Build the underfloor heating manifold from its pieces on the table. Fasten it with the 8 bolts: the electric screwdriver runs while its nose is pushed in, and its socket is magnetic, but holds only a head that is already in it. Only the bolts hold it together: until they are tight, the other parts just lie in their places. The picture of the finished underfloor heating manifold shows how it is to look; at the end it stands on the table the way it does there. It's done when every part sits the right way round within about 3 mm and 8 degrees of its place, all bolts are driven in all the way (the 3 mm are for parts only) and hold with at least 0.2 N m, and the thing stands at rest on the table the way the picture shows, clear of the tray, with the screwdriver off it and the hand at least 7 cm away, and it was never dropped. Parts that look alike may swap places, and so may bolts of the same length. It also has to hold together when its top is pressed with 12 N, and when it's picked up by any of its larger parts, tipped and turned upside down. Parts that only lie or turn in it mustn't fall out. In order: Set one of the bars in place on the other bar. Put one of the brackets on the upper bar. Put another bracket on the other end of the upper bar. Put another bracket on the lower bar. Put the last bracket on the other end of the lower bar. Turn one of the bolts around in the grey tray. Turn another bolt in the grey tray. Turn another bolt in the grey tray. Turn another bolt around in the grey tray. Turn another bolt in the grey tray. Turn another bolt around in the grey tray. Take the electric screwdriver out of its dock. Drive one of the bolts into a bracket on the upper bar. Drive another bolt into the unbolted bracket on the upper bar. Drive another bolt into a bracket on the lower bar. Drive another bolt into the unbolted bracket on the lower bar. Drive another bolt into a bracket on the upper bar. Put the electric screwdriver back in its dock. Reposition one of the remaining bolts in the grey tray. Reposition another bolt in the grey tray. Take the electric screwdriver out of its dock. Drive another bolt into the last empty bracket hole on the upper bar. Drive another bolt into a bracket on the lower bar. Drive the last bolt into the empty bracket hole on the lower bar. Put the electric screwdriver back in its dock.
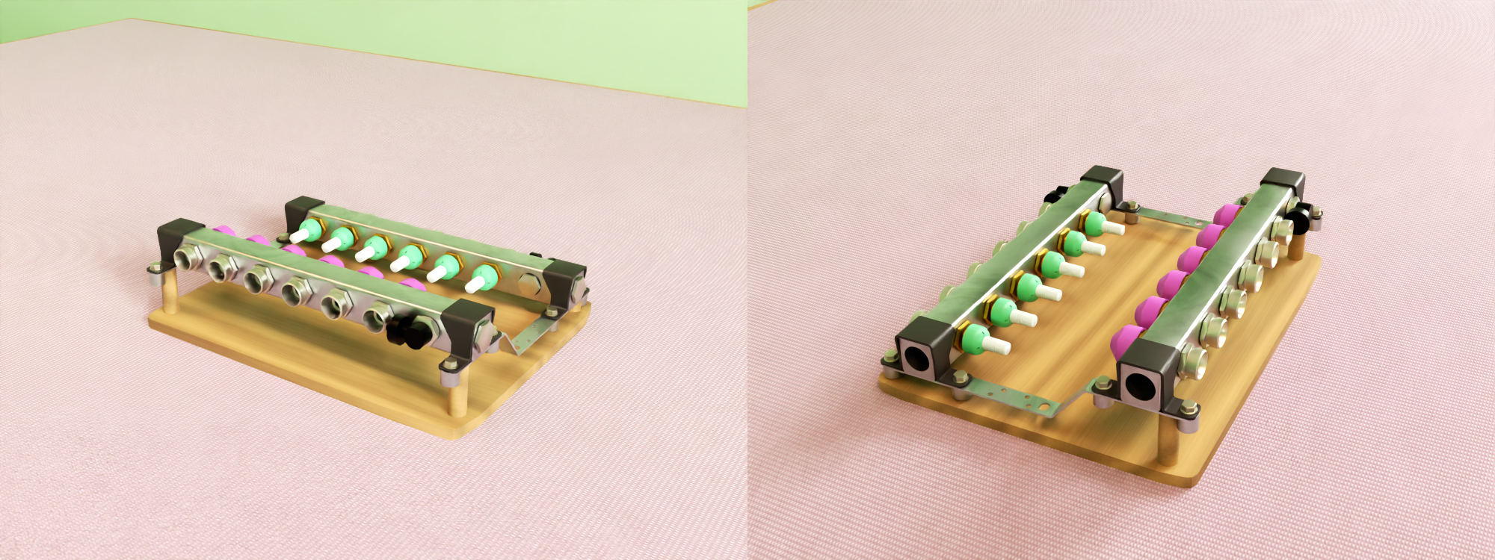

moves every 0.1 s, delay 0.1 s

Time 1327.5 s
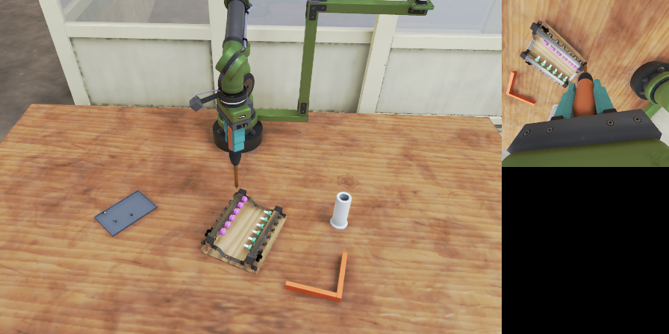C542 R491666454500600500455500589032e495588529

hold
hold
hold
hold
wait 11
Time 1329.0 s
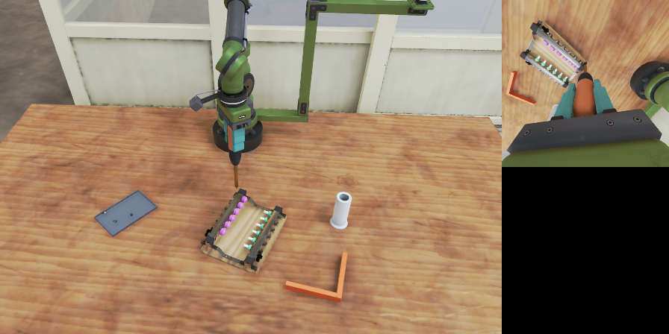C542 R491666454500600500455500589032e495588529

hold
hold
hold
hold
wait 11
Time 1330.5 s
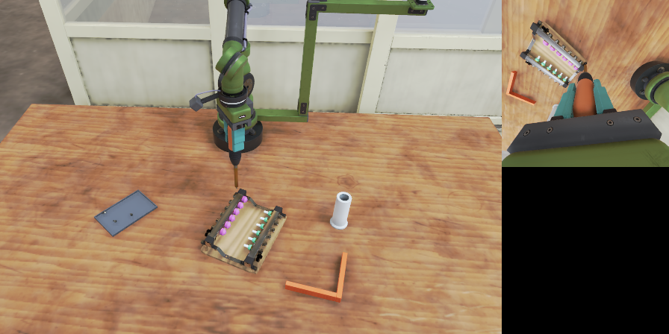C542 R491666454500600500455500589032e495588529

hold
hold
hold
hold
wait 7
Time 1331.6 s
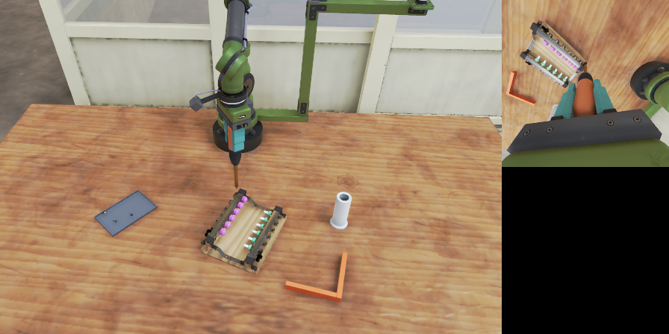C542 R491666454500600500455500589032e495588529

hold
hold
hold
hold
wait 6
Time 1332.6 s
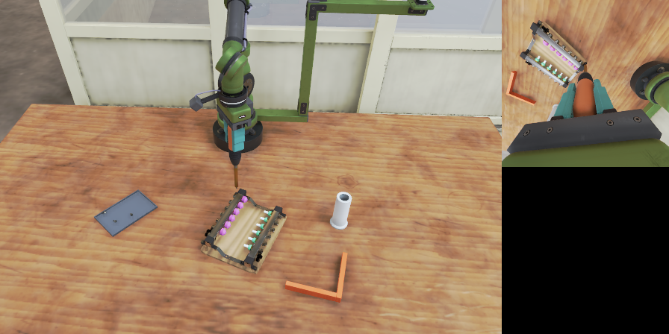C542 R491666454500600500455500589032e495588529

hold
hold
hold
hold
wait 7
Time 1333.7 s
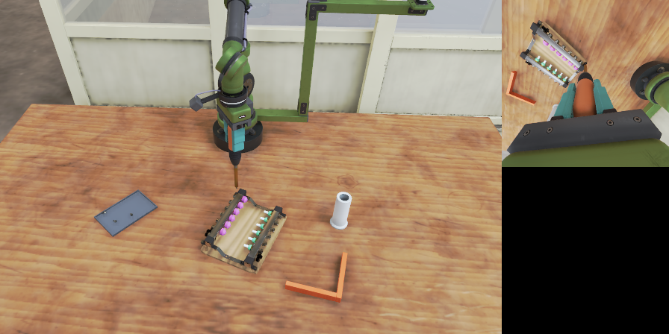C542 R491666454500600500455500589032e495588529

hold
hold
hold
hold
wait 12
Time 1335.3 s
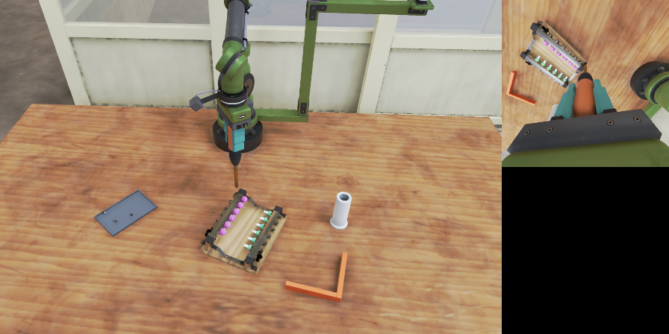C542 R491666454500600500455500589032e495588529

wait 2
R500500500
R500502501
R499504501
R499506500
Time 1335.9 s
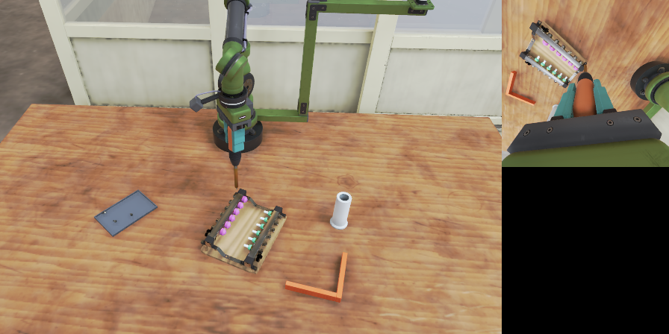C542 R491668455500600500455500589032e495588529

R499507499
R499506500
R499504500
R500503500
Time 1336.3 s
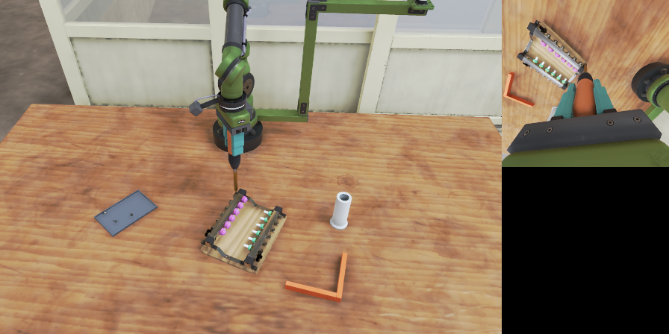C542 R491670454500600500455500589032e494588528

R500503500
hold
hold
hold
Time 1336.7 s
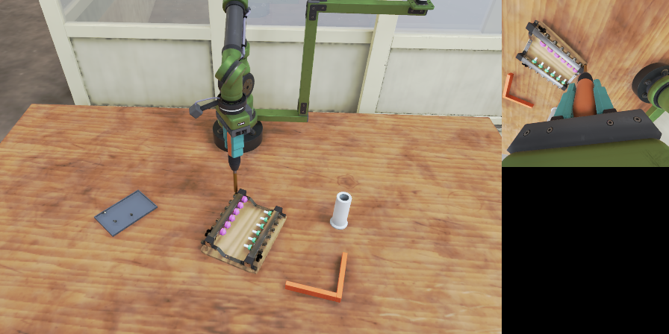C542 R491671455500600500455500589032e494588528

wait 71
R501499501
R501500501
R500502501
R500503501
hold
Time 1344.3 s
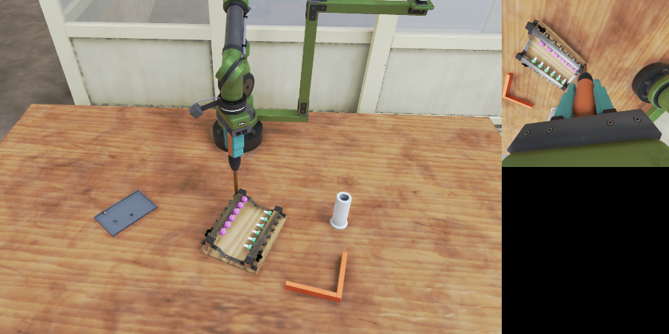C542 R491672455500600500455500589032e494588528

hold
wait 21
R500500500
hold
R500501500
